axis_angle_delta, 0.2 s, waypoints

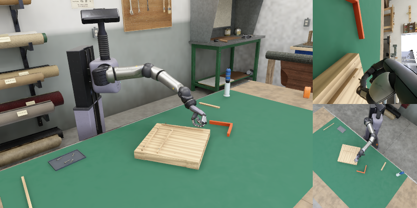R 634 -366 63, -12 -50 -86, 97 -25 0, 0, tips 15 34 90, 16 45 91, 5 37 57, -9 35 51. Base. Camera 576 -1525 654, -13 92 -37, 99 12 -4

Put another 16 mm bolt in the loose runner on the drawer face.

position: -0.1 0.3 0.0; rotation: -0.98 0.21 -0.06 9.3; thumb: 0.0 0.1 -0.1; index: 0.0 -0.1 -0.1; middle: 0.0 0.0 0.0; ring: 0.0 0.0 0.0
base: 0.0 0.0 0.0
